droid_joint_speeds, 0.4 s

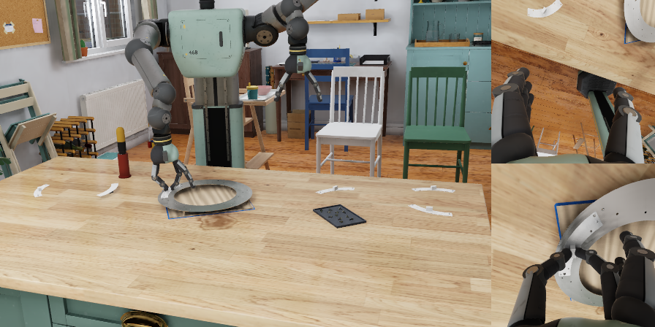R joints 85 -1 -127 41 -57 26 35, 666 -73 40, 0 6 -100, -29 96 6, 3, tips 0 -11 144, 23 78 145, 0 10 146, -23 78 145. L joints -29 131 25 117 -63 25 -127, 460 364 294, 0 0 -100, 0 -100 0, 126, tips 0 76 145, 23 -74 147, 0 -74 147, -23 -74 147. Torso joints 754. Base. Camera 2376 333 622, -96 -8 -28, -7 100 -4

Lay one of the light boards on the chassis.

[0.00, 0.00, 0.02, 0.02, 0.00, -0.02, 0.01, 1.00, 0.000, 0.000, 0.000, 0.000, 0.000, 0.000, 0.000, 0.000, 0.000, 0.000, 0.000, 0.000, 0.00, 0.00, 0.00, 0.00, 0.00, 0.00, 0.00, 0.00, 0.000, 0.000, 0.000, 0.000, 0.000, 0.000, 0.000, 0.000, 0.000, 0.000, 0.000, 0.000, 0.000, 0.000, 0.000, 0.000]
